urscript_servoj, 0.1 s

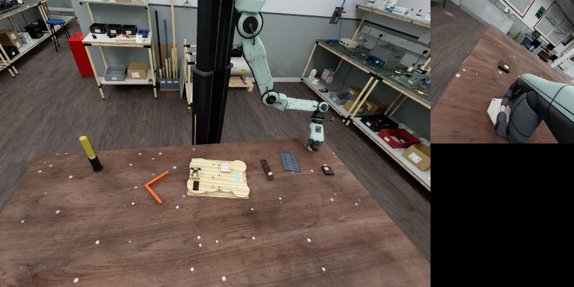R joints -45 24 64 -36 -94 100, 548 289 761, 0 0 -100, 57 -82 0, 5, tips 22 38 128, 24 71 131, 8 53 77, -14 50 68. Torso joints 686. Base. Camera 687 -853 1592, -47 56 -68, 71 70 9
servoj([-0.7824, 0.4152, 1.1127, -0.6341, -1.6434, 1.7366])
rq_move(245)
set_thumb([0.022, 0.038, 0.128])
set_index([0.024, 0.071, 0.131])
set_middle([0.008, 0.053, 0.077])
set_ring([-0.014, 0.050, 0.068])
set_torso([0.686])
set_base([0.000, 0.000, 0.0000])

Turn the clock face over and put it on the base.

servoj([-0.7825, 0.4124, 1.1347, -0.6349, -1.6590, 1.7254])
rq_move(254)
set_thumb([0.022, 0.042, 0.126])
set_index([0.025, 0.066, 0.129])
set_middle([0.008, 0.054, 0.076])
set_ring([-0.014, 0.052, 0.068])
set_base([0.000, 0.000, 0.0001])
